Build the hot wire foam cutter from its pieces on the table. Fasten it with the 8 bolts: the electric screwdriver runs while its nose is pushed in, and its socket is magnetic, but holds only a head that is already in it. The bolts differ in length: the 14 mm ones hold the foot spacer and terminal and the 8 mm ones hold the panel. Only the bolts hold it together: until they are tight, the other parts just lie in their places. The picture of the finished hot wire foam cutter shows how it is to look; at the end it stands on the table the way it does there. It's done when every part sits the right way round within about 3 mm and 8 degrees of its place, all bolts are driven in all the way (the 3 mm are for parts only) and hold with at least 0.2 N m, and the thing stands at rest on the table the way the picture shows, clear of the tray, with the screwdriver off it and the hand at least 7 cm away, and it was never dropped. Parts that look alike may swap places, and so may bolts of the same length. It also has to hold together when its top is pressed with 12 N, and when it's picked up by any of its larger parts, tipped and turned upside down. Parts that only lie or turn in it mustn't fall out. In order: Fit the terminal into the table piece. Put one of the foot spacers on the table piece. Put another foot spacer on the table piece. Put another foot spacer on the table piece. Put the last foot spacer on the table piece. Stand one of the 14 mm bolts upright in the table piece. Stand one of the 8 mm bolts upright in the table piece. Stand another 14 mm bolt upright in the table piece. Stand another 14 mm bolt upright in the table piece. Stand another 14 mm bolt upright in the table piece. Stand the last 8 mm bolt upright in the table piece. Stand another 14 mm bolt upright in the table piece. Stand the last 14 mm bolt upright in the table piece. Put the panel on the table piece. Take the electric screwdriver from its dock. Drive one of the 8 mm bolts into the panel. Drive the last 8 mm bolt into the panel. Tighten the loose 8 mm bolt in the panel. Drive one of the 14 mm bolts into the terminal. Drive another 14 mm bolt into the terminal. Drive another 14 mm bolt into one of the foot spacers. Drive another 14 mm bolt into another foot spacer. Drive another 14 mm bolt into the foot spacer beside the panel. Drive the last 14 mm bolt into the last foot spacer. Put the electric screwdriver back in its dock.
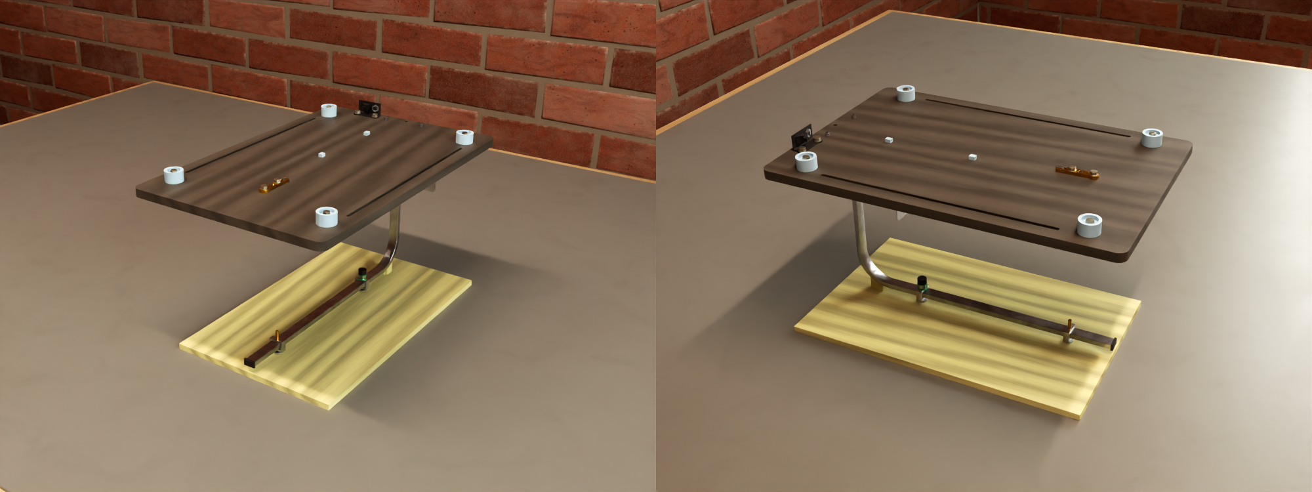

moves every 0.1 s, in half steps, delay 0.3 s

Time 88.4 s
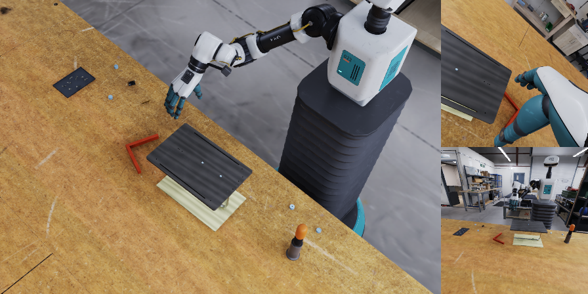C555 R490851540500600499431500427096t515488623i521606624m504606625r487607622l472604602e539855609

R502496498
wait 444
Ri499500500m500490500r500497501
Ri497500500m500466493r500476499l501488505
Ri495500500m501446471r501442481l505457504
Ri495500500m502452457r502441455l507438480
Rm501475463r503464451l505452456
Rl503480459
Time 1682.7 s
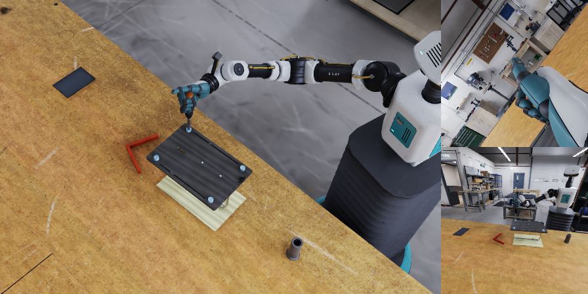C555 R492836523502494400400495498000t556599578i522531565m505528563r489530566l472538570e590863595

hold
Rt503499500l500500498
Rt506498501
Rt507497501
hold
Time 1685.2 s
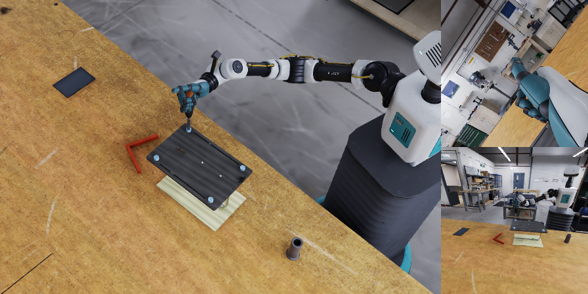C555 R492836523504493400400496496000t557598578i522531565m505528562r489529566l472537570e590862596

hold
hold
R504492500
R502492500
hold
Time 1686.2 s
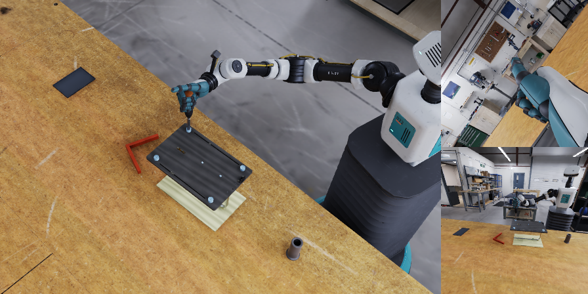C555 R492835524504492400400496496000t557598578i522531565m505528562r489529566l472537570e590862596

hold
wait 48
R504492500
R504490498
R504486498
R506482497
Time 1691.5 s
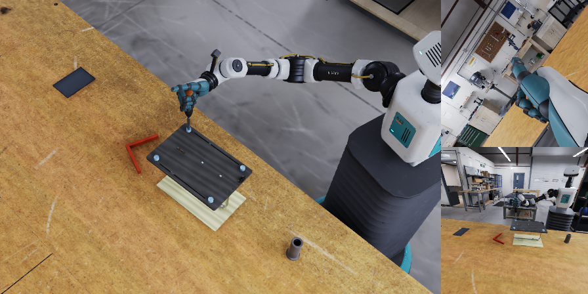C555 R492835524504492400400496496000t557599578i522531565m505528562r489529566l472537570e589862596

R503476492
R495468468498502502500
R486464439496506502500
R479468414496506502500
R478478402498506500500
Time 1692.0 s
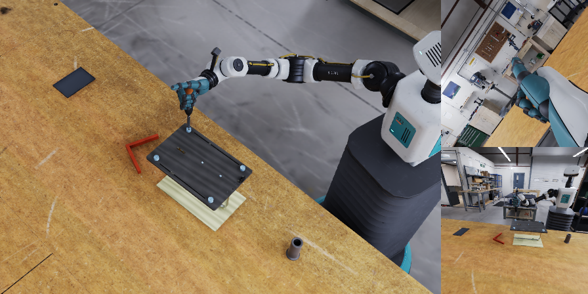C555 R492831523504492400400496496000t557599578i522531565m505528562r489529566l472537570e589862596

R473488398
R473498398
R473506400502500500500
R476514404504496500500
R482516421506496499500
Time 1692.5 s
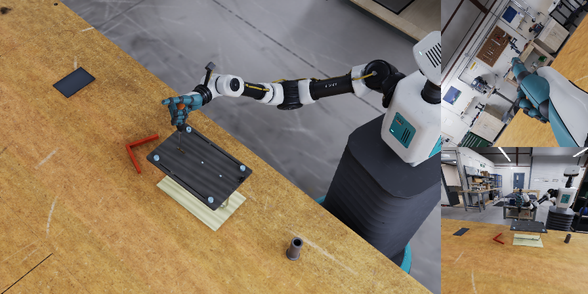C555 R485827501501489401400495499000t557599578i522531565m505528562r489529566l472537570e582868570

R488518443506496499500
R494518464
R498512478
R501510490502500500500
R504506496
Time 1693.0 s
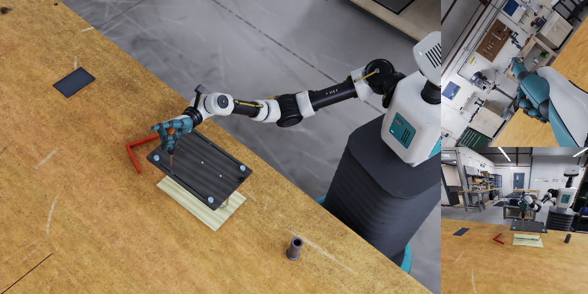C555 R479831481504491400400495496000t557599578i522531565m505528562r489529566l472537570e578863548

hold
hold
R504494500
hold
hold
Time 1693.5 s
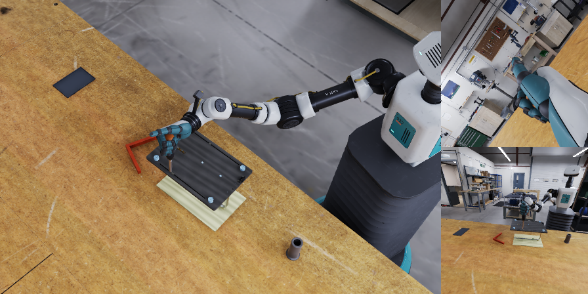C555 R479834479505492400400496496000t557599578i522531565m505528562r489529566l472537570e578863546

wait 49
R506500497
R506504497
R506506497
R504506500
R504508500
R504508500
R504510498
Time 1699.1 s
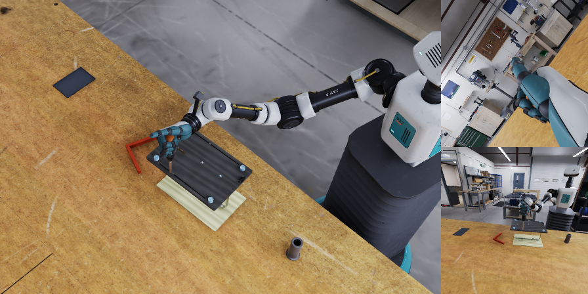C555 R479836479504492400400496496000t557599578i522531565m505528562r489529566l472537570e578863546

R504510496
hold
R502508498
hold
R504508498
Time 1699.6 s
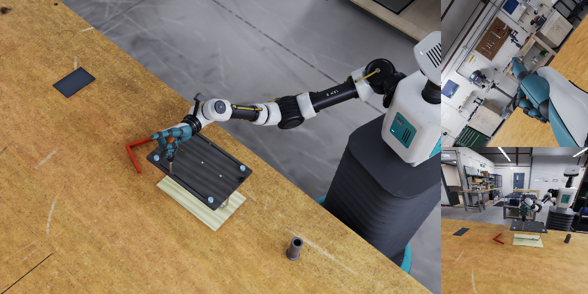C555 R479837478505492400400495496000t557599578i522531565m505528562r489529566l472537570e578863546

Rt501500500
hold
hold
R504506500t503499500
Rt505497501
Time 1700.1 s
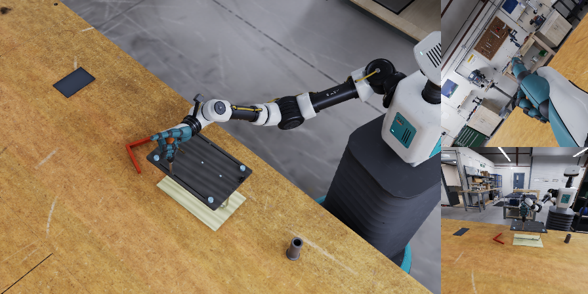C555 R479838478504493400400495496000t557599579i522532565m505528562r489529566l472537570e578863546

Rt506497501
hold
hold
hold
hold
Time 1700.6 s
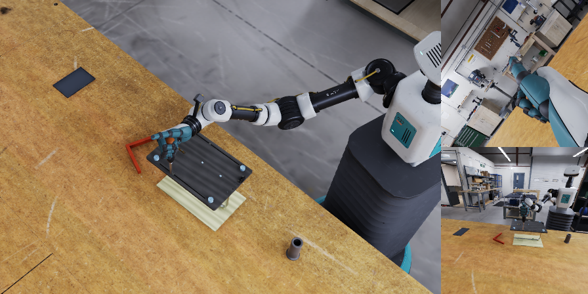C555 R479838478504493400400495496000t562597579i522532565m505528562r489529566l472537570e578863546

R504502502
R504498504
R502492504
R502486502
R504474500
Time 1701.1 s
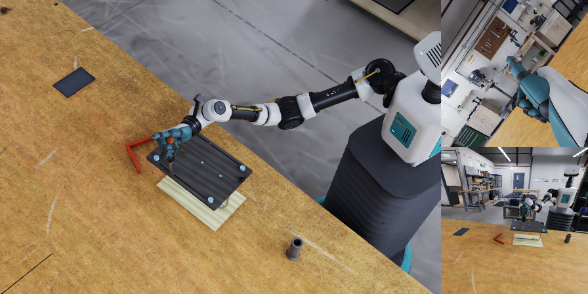C555 R479838478504493400400495496000t565596580i522532565m505528562r489529566l472537570e578863546

R506460499
R508464499
hold
hold
hold
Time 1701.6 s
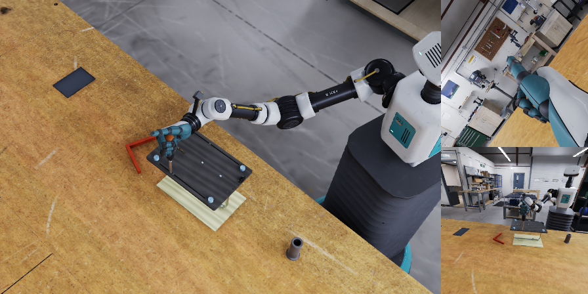C555 R479834479504492400400496496000t564596580i522532565m505528562r489529566l472537570e578863546

R504494500
hold
hold
hold
hold
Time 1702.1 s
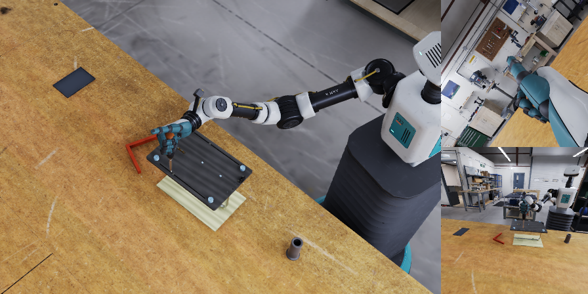C555 R479832479505492400400496496000t564596580i522532565m505528562r489529566l472537570e577862546

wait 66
R504494500
R491478509502506500500
R472458525502516500500
R454452541500526500500
R441464550500532500500
R445486548500530500500
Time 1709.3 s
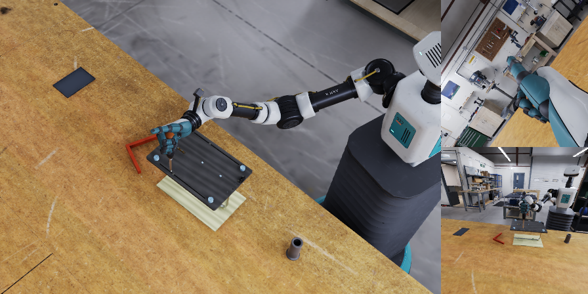C555 R478831479503492400400496497000t564596580i522532565m505528562r489529566l472537570e577862545

R458500539500522502500
R473512527500516502500
R484510518500512502500
R493512509
R498510504
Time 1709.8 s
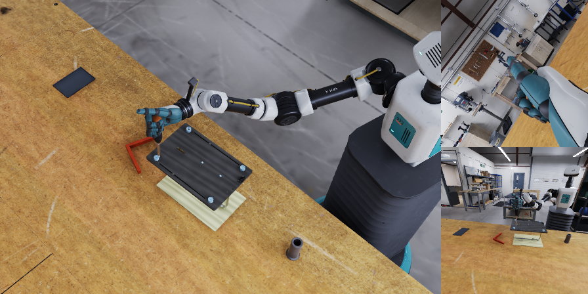C555 R464826490482491402402496519000t564596580i522532565m505528562r489529566l472537570e575856545

hold
hold
hold
hold
hold
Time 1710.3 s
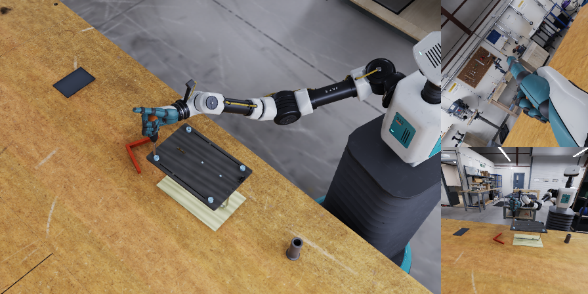C555 R461830493477491403403495524000t564596580i522532565m505528562r489529566l472537570e574856545

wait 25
R506496499
R506498499
R506500499
R506502499
R506502499
R506500499
hold
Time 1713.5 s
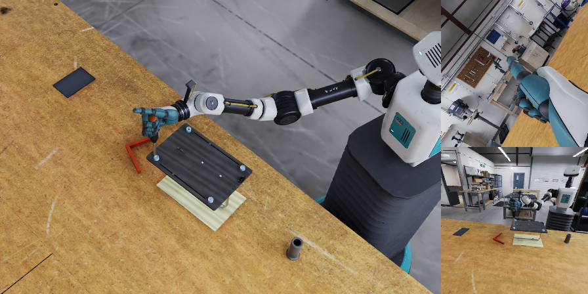C555 R461830493477491403403495524000t564596580i522532565m505528562r489529566l472537570e575856545

R506496499
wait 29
R506494499
hold
R506496499
hold
R506496499
R506496499
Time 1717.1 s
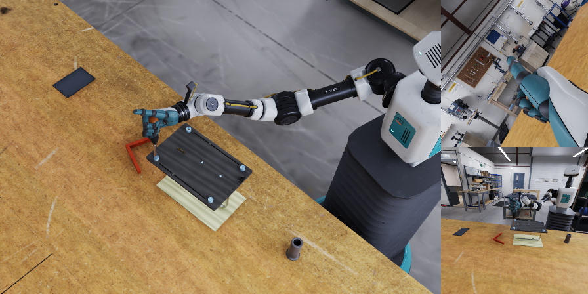C555 R461831493477491403403495524000t564596580i522532565m505528562r489529566l472537570e575857545

R506498499
hold
R504494500
hold
hold
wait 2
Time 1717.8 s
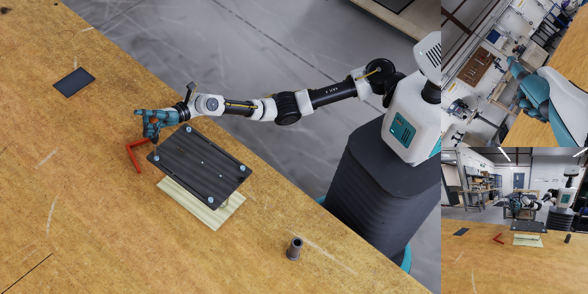C555 R461832493477491403403495524000t564596580i522532565m505528562r489529566l472537570e575857545

hold
hold
hold
hold
hold
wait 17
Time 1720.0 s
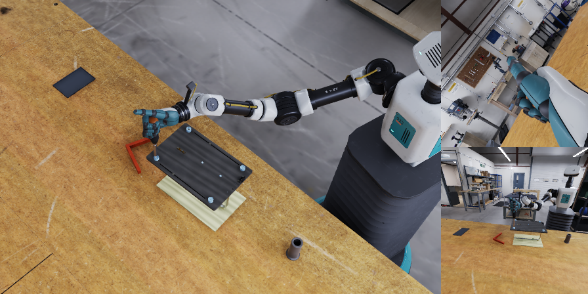C555 R461832493477491403403495524000t564596580i522532565m505528562r489529566l472537570e575857545

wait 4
R506494501
R506490501
R504488502
hold
hold
hold
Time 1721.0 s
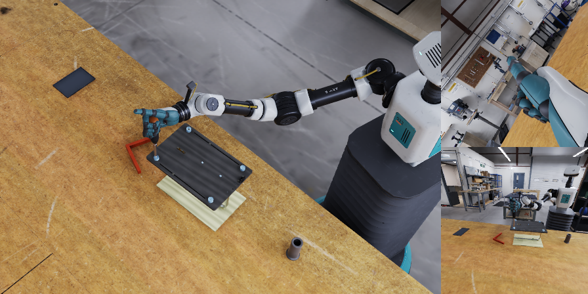C555 R461831493477491403403495524000t564596580i522532565m505528562r489529566l472537570e575857546

hold
hold
hold
hold
hold
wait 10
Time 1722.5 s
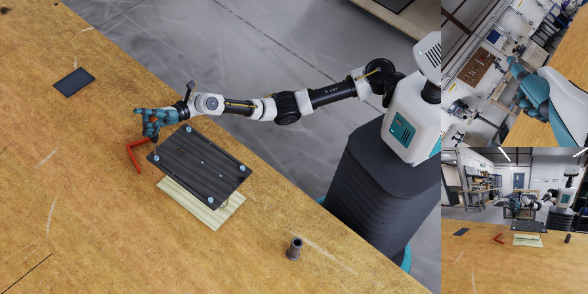C555 R461831493477491403403495524000t564596580i522532565m505528562r489529566l472537570e575857545

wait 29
R506494499
hold
R506496499
R506498499
R506498499
R506498499
hold
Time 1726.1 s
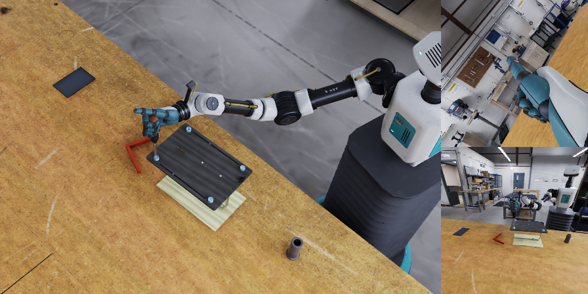C555 R461831493477491403403495524000t564596580i522532565m505528562r489529566l472537570e575857545

R506498499
hold
hold
R504494500
hold
hold
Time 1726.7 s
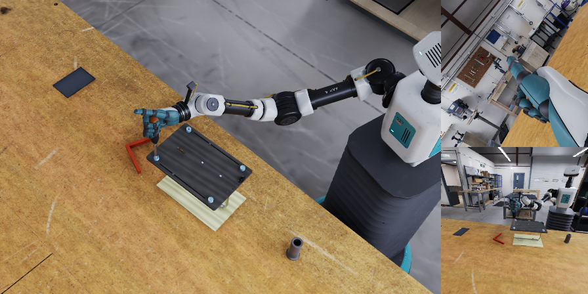C555 R462832493477491403403495524000t564596580i522532565m505528562r489529566l472537570e575857546

hold
hold
hold
hold
hold
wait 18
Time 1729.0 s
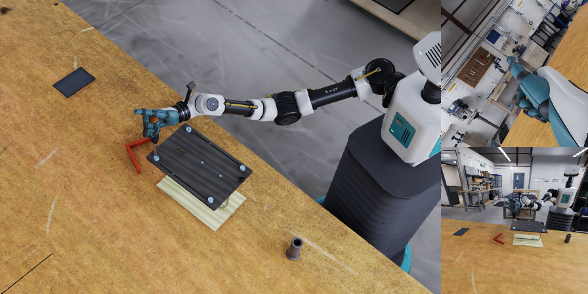C555 R461832493477491403403495524000t564596580i522532565m505528562r489529566l472537570e575857546

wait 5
R506492499
R506488499
hold
hold
hold
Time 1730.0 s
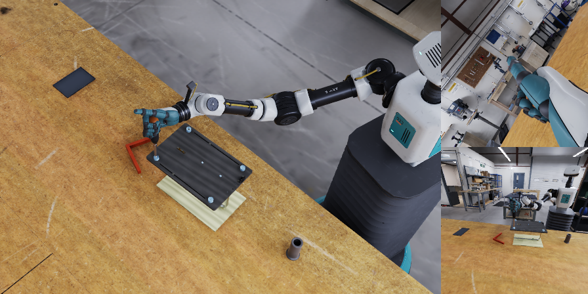C555 R462832493477491403403495524000t564596580i522532565m505528562r489529566l472537570e575857546

hold
hold
hold
hold
hold
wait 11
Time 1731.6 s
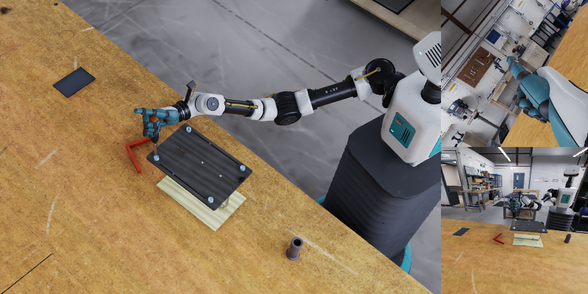C555 R462831493477491403403495524000t564596580i522532565m505528562r489529566l472537570e575857546

hold
hold
hold
hold
hold
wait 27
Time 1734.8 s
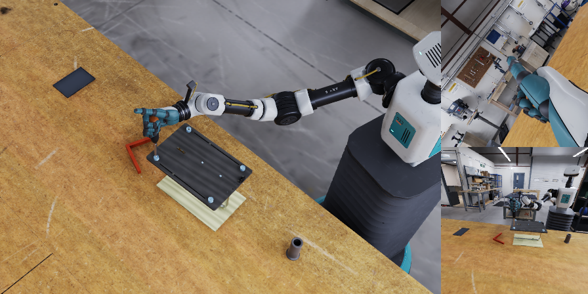C555 R462831493477491403403495524000t564596580i522532565m505528562r489529566l472537570e575857546

hold
R506494497
hold
hold
R506496497
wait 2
R504496500
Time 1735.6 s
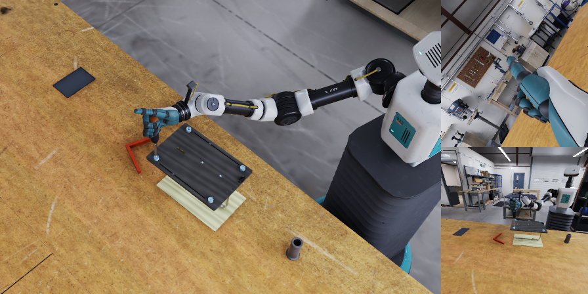C555 R462831493477491403403495524000t564596580i522532565m505528562r489529566l472537570e575857545

R506498499
hold
hold
R504496500
hold
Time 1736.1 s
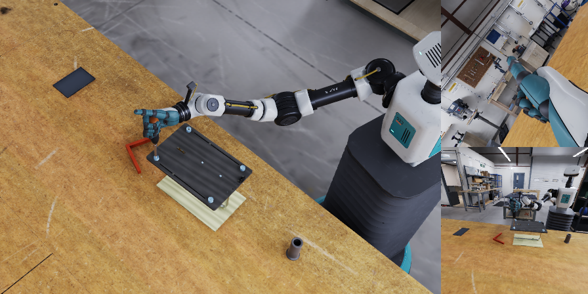C555 R462832493477491403403495524000t564596580i522532565m505528562r489529566l472537570e575857545

R506498499
R506494499
hold
R504494500
hold
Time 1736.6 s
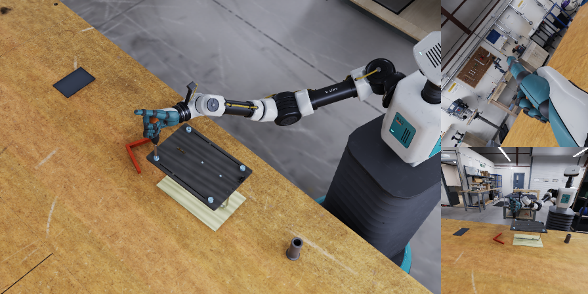C555 R462832493477491403403495524000t564596580i522532565m505528562r489529566l472537570e575858545

hold
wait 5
R506496499
hold
R506498499
hold
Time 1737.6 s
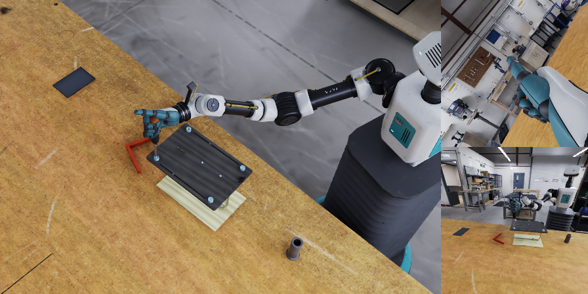C555 R462832493477491403403495524000t564596580i522532565m505528562r489529566l472537570e575858545

hold
R504496498
R504498498
R506498497
R506496497
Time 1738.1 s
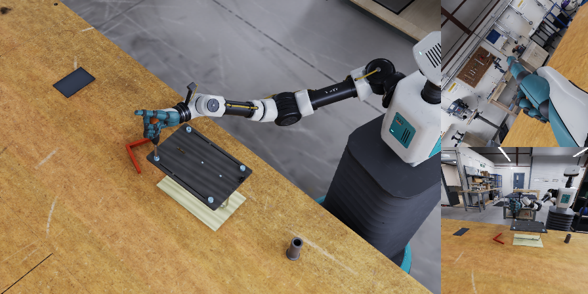C555 R462832493477491403403495524000t564596580i522532565m505528562r489529566l472537570e575858546

R506496497
R504496498
hold
R504496500
R506498499
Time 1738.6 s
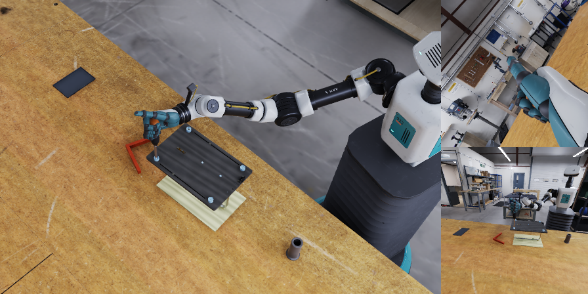C555 R462833493477491403403495524000t564596580i522532565m505528562r489529566l472537570e575858545

hold
R506498499
hold
R506494499
R504494500
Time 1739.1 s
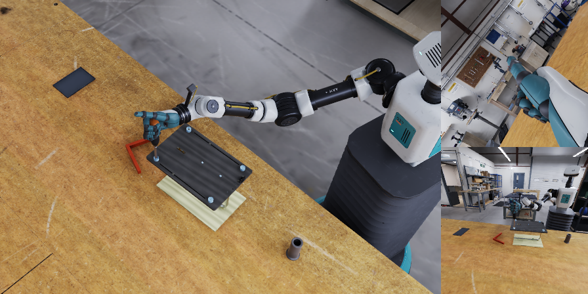C555 R462834493477491403403495524000t564596580i522532565m505528562r489529566l472537570e576858545

hold
hold
hold
hold
hold
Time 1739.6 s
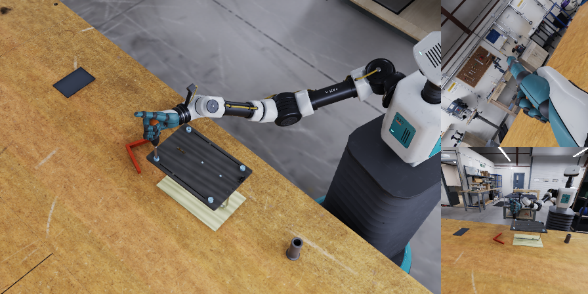C555 R462834493477491403403495524000t564596580i522532565m505528562r489529566l472537570e575858545

hold
hold
hold
hold
hold
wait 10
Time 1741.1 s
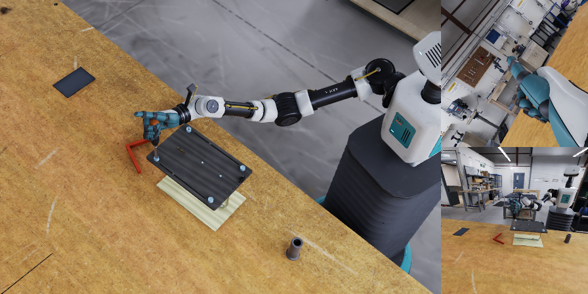C555 R462834493477491403403495524000t564596580i522532565m505528562r489529566l472537570e575858545

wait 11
R504496498
R504496496
R506496495
hold
R506498501
hold
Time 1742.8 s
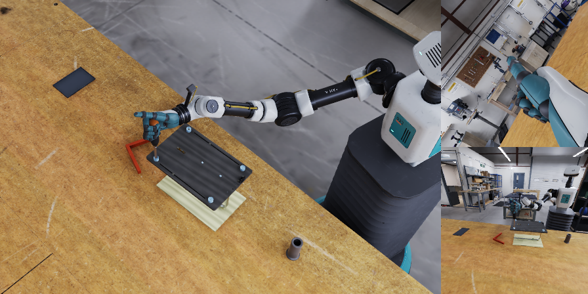C555 R462834492477491403403495524000t564596580i522532565m505528562r489529566l472537570e575858545

hold
R504496502
R502496500
hold
R504496498
R506496497
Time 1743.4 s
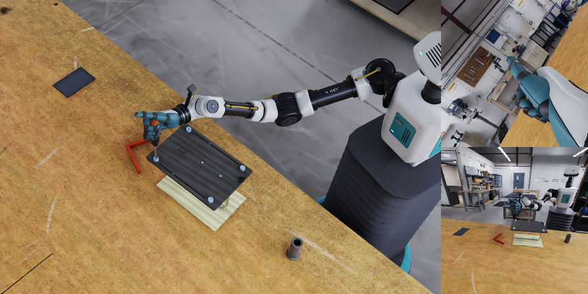C555 R462834492477491403403495524000t564596580i522532565m505528562r489529566l472537570e575858545

hold
R508494499
hold
R506494501
R504494504
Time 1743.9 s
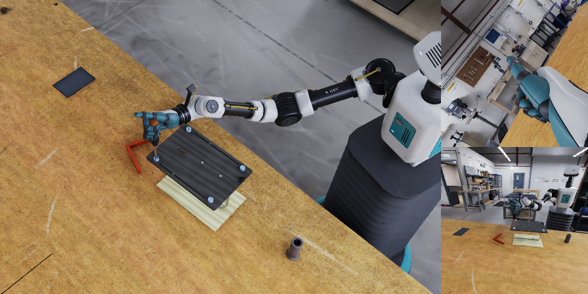C555 R462834492477491403403495524000t564596580i522532565m505528562r489529566l472537570e575858545

R502494502
R502494500
R502494498
Rt497501500
Rt496502499
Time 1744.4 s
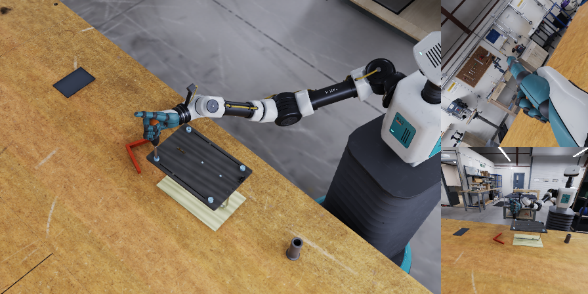C555 R462834493477491403403495524000t564596580i522532565m505528562r489529566l472537570e575858545

Rt495502499
Rt495502499
Rt495502499
Rt496502499
hold
Rt498501500
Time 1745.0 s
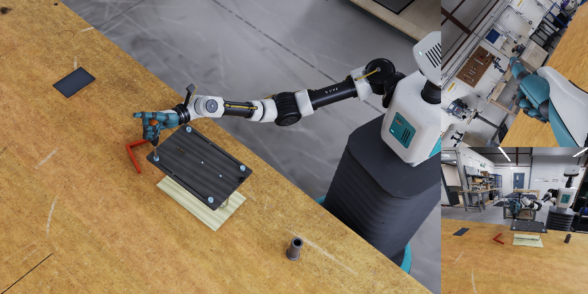C555 R461834492477491403403496524000t558598578i522532565m505528562r489529566l472537570e575857545

hold
hold
hold
hold
hold
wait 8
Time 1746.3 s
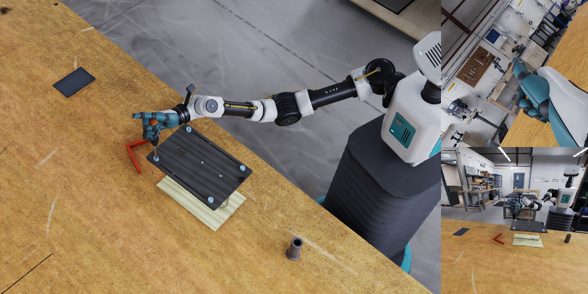C555 R461834492477491403403495524000t554600578i522532565m505528562r489529566l472537570e575857545

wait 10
R506496497
R508496499
R508498499
hold
R504496498
hold
hold
